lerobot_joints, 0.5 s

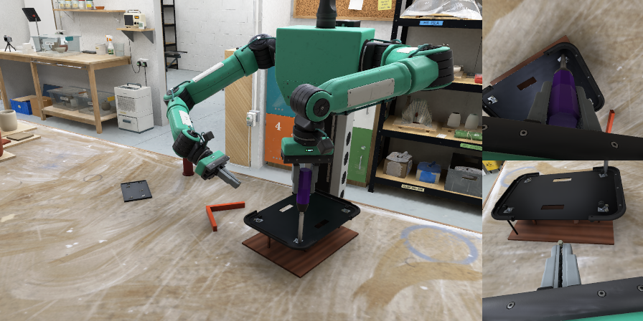R joints 55 39 -72 87 -58 47 -73, 611 -53 128, 0 89 -45, 100 0 0, 2. L joints 97 27 -105 64 -77 83 69, 741 214 238, -3 -2 -100, 56 -83 0, 29. Torso joints 658. Base. Camera 1539 510 650, -80 -47 -38, -51 86 1
{"right_j1.pos": 54.5, "right_j2.pos": 38.8, "right_j3.pos": -71.6, "right_j4.pos": 86.9, "right_j5.pos": -57.7, "right_j6.pos": 47.5, "right_j7.pos": -72.8, "right_grip.pos": 2, "left_j1.pos": 96.9, "left_j2.pos": 27.0, "left_j3.pos": -105.2, "left_j4.pos": 63.9, "left_j5.pos": -76.8, "left_j6.pos": 82.7, "left_j7.pos": 69.0, "left_grip.pos": 26, "t1.pos": 657.5, "forward.pos": 0.0, "left.pos": 0.0, "turn_left.pos": 0.0}

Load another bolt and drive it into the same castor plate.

{"right_j1.pos": 54.6, "right_j2.pos": 38.8, "right_j3.pos": -71.6, "right_j4.pos": 86.8, "right_j5.pos": -57.7, "right_j6.pos": 47.5, "right_j7.pos": -72.8, "right_grip.pos": 3, "left_j1.pos": 96.6, "left_j2.pos": 26.9, "left_j3.pos": -105.3, "left_j4.pos": 63.5, "left_j5.pos": -76.8, "left_j6.pos": 82.6, "left_j7.pos": 68.7, "left_grip.pos": 0, "t1.pos": 657.3, "forward.pos": 0.0, "left.pos": 0.1, "turn_left.pos": 0.0}
